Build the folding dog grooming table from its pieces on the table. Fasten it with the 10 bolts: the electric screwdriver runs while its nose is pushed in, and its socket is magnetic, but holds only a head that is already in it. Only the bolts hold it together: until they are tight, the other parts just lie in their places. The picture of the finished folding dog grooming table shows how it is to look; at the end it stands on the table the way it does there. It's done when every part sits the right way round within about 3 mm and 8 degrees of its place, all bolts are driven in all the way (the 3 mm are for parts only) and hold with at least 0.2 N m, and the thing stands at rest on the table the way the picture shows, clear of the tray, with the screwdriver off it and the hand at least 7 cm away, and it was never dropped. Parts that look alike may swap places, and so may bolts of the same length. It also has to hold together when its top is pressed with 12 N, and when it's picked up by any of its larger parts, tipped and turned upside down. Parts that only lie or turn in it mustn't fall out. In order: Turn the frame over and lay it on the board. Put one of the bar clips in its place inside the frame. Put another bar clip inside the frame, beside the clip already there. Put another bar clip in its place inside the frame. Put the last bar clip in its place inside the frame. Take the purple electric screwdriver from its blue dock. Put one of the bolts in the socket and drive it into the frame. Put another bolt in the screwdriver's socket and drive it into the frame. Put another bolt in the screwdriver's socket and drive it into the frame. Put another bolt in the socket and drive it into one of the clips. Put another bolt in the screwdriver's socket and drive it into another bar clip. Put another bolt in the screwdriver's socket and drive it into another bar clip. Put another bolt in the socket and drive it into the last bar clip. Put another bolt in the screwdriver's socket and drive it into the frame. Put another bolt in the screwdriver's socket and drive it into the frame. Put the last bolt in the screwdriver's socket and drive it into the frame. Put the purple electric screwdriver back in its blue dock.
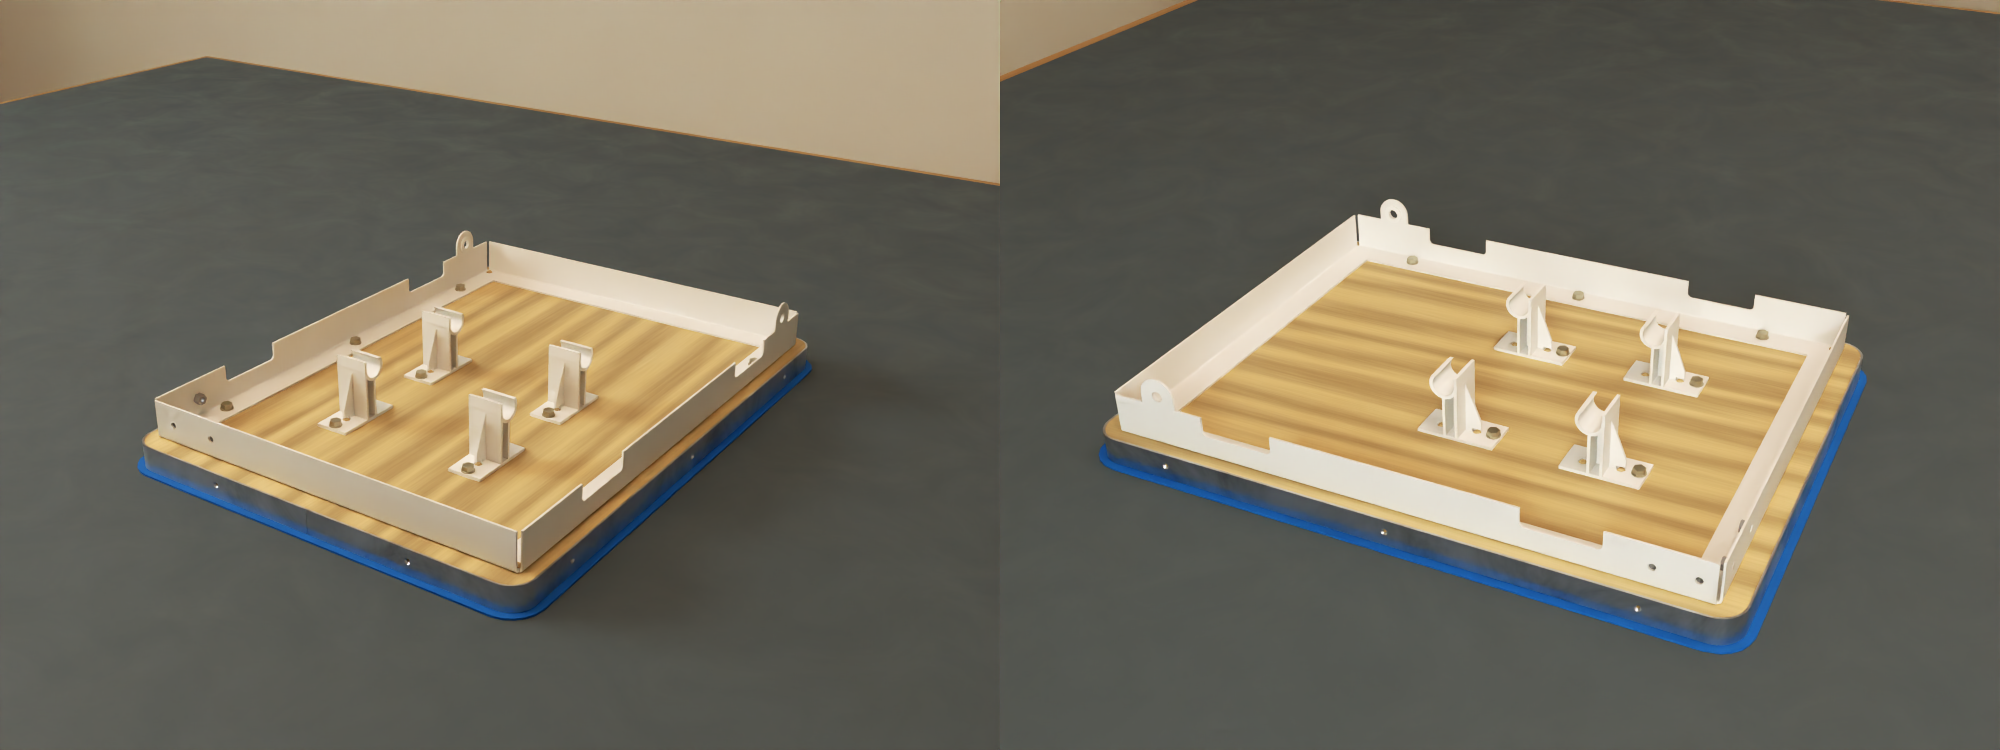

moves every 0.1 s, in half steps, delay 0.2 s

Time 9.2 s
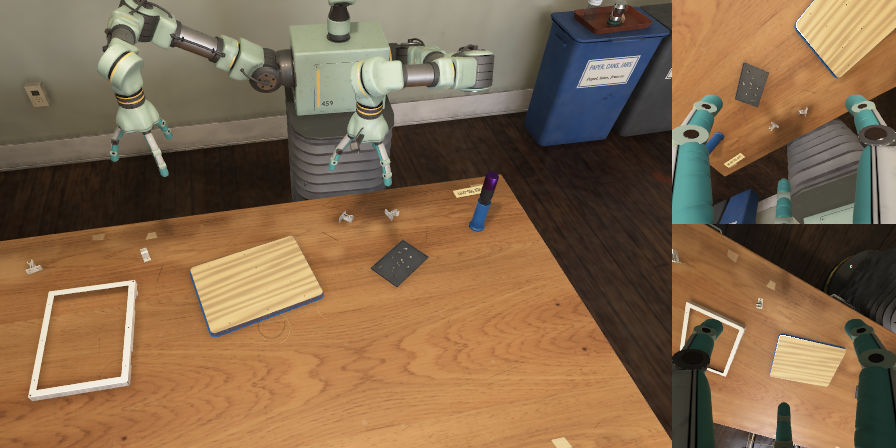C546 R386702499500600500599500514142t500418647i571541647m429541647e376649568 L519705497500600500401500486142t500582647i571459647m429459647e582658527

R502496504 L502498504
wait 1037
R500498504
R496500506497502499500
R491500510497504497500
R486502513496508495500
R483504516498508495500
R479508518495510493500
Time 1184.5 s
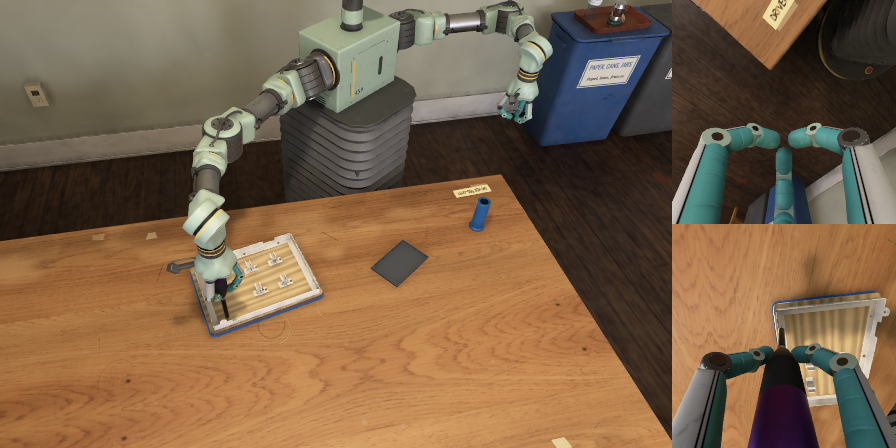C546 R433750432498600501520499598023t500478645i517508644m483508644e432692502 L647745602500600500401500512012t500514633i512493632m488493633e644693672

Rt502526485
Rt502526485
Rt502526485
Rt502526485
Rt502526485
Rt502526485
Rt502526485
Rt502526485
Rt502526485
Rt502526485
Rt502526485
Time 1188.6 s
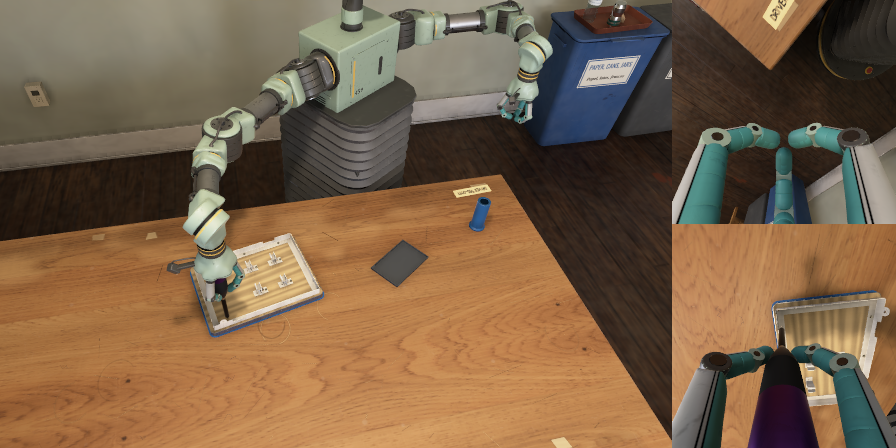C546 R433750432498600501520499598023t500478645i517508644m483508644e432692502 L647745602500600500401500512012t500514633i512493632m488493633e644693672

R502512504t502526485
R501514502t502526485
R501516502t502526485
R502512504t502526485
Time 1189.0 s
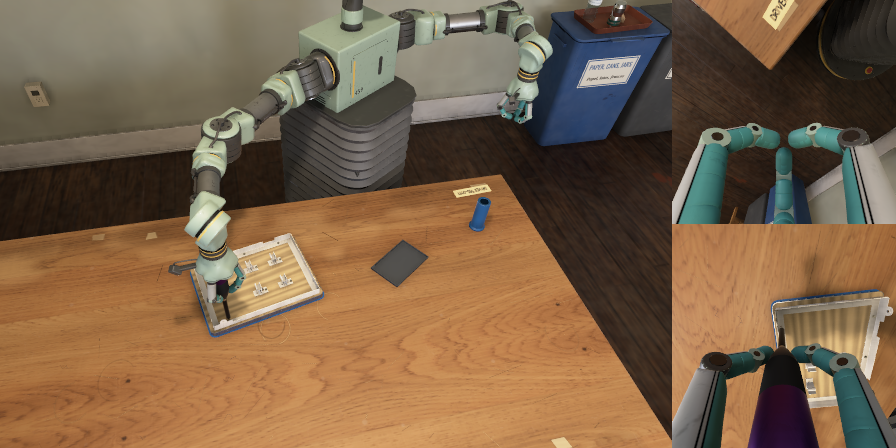C546 R434752433498600501520499598023t500478645i517508644m483508644e431693503 L647745602500600500401500512012t500514633i512493632m488493633e644693672

Rt502526485
Rt502526485
Rt502526485
R500494504t502526485
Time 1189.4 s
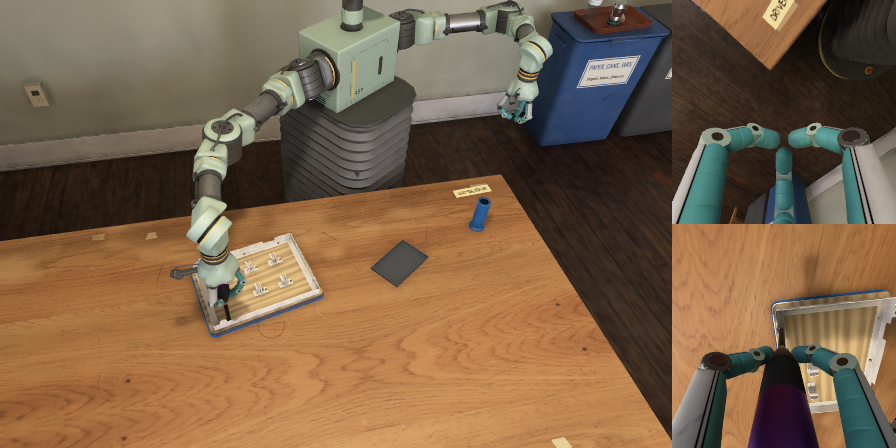C546 R434755432498600501520499598023t500478645i517508644m483508644e432694502 L647745602500600500401500512012t500514633i512493632m488493633e644693672

Rt502526485
Rt502526485
Rt502526485
Rt502526485
Rt502526485
Rt502526485i469477471
Rt502526485
Rt502526485m522488486
Rt502526485i470478472
Rt502526485
R502498504t502526485i469477471
R500502504t502526485
R500506504t502526485
R500506504t502526485
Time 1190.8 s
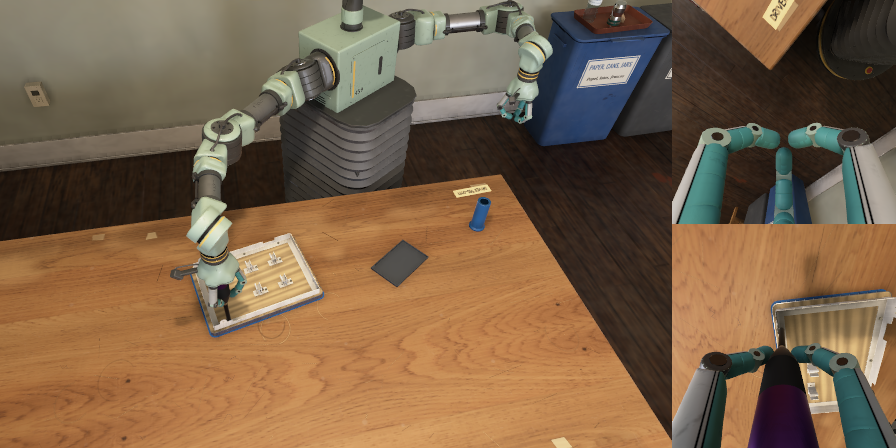C546 R434756432498600501520499598023t500478645i517508644m483508644e431694502 L647745602500600500401500512012t500514633i512493632m488493633e644693672

R500506504t502526485
R500506504t502526485
Rt502526485
Rt502526485
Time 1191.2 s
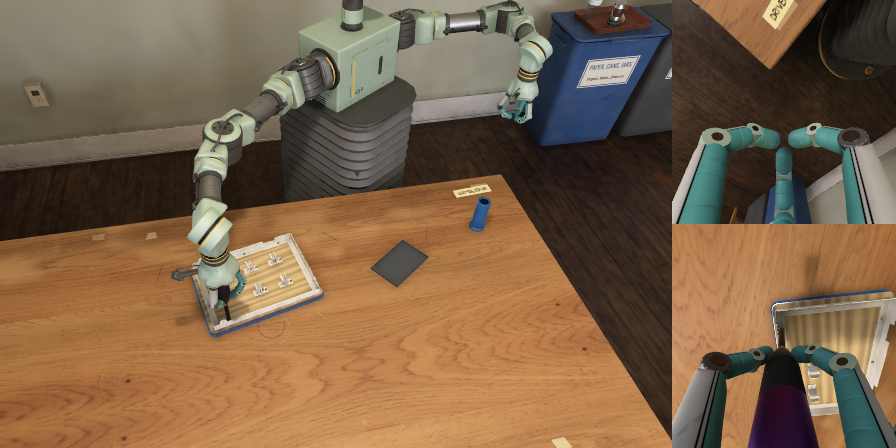C546 R434757432498600501520500598023t500478645i517508644m483508644e431694502 L647745602500600500401500512012t500514633i512493632m488493633e644693672

Rt502526485i470478472
R500504504t502526485
Rt502526485
Rt502526485i469478471
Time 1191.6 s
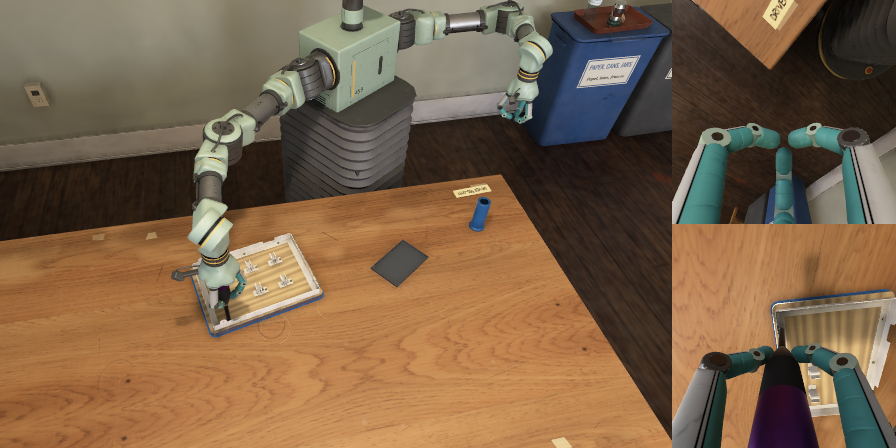C546 R434757432498600501520500598023t500478644i517508644m483508644e432695502 L647745602500600500401500512012t500514633i512493632m488493633e644693672

Rt502526485
R497504503t502526485i469478472
Rt502526485
Rt502526485m522487486
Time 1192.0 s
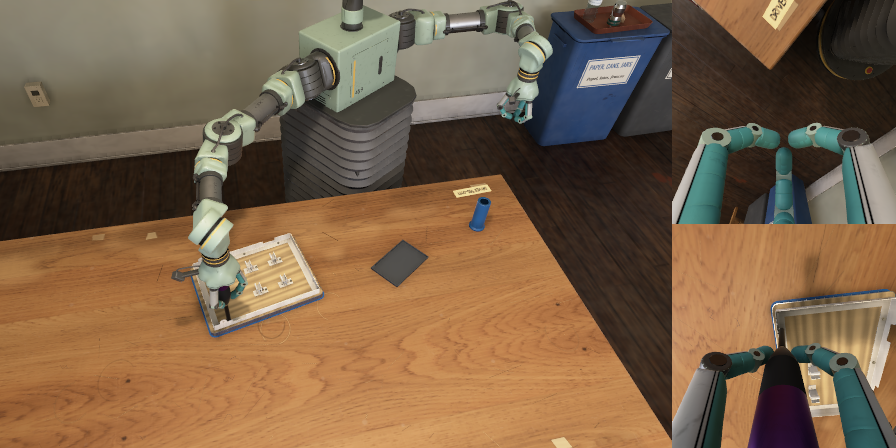C546 R434757432498600501520500598023t500478644i517508644m483508644e432695502 L647745602500600500401500512012t500514633i512493632m488493633e644693672

Rt502526485i469478471
Rt502526485
R500504504t502526485
Rt502526485
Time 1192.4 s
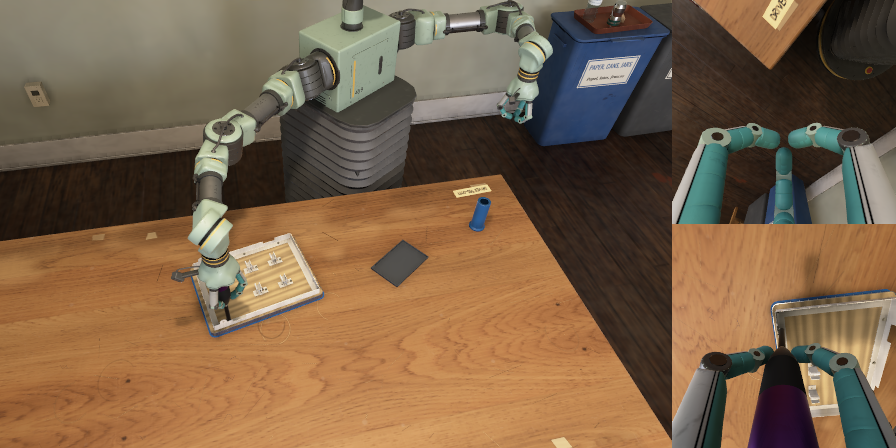C546 R434758432498600501520500598023t500478644i517508644m483508644e432695502 L648745602500600500401500512012t500514633i512493632m488493633e644693672

Rt502526485
Rt502526485
Rt502526485i469478472
R497504503t502526485
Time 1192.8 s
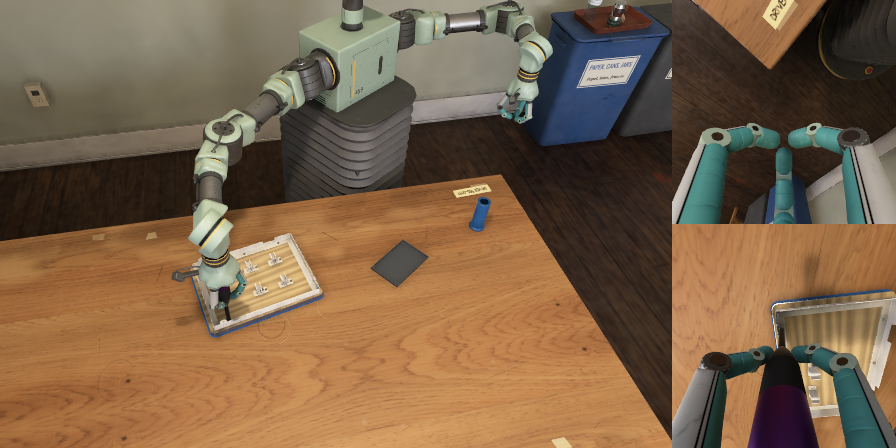C546 R434758432498600501520500598023t500478645i517508644m483508644e432695502 L648745602500600500401500512012t500514633i512493632m488493633e644693672

Rt502526485
Rt502526485i469478471
R500504504t502526485
Rt502526485
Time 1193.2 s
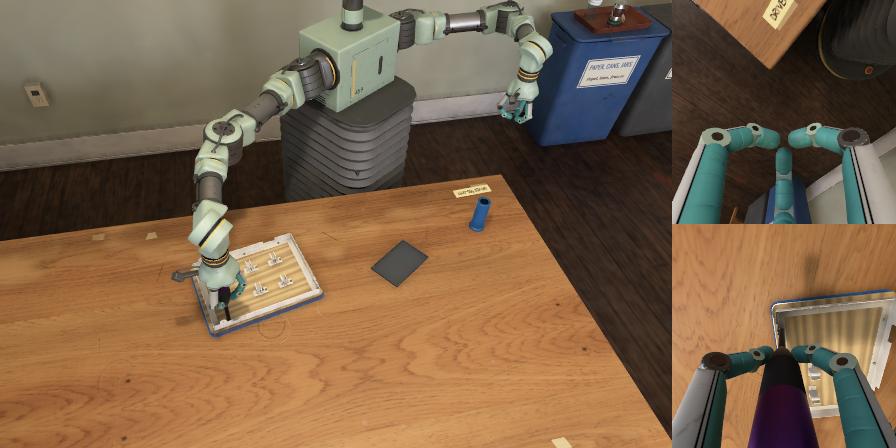C546 R434758432498600501520500598023t500478644i517508644m483508644e432695502 L648745602500600500401500512012t500514633i512493632m488493633e644693672

Rt502526485i469478472
Rt502526485
Rt502526485
R497504503t502526485
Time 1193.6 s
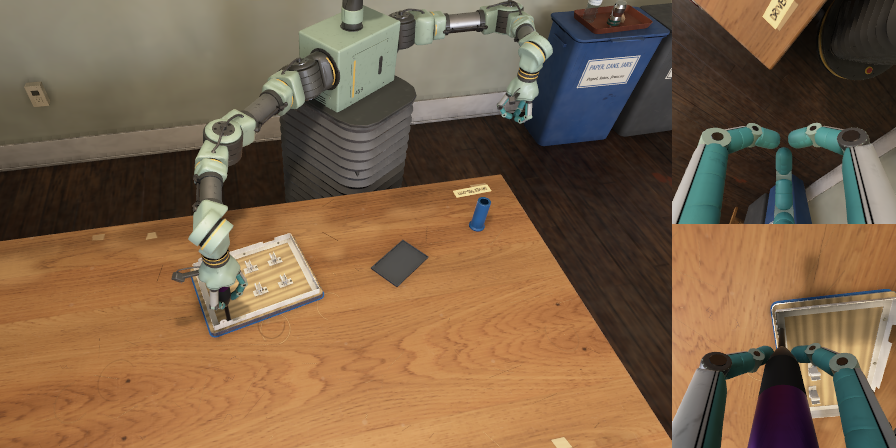C546 R434758432498600501520500598023t500478645i517508644m483508644e432695502 L648745602500600500401500512012t500514633i512493632m488493633e644693672

Rt502526485i469478471
R498504505t502526485i470480474
Rt502526485i470479473m521487486
Rt502526485i469478472
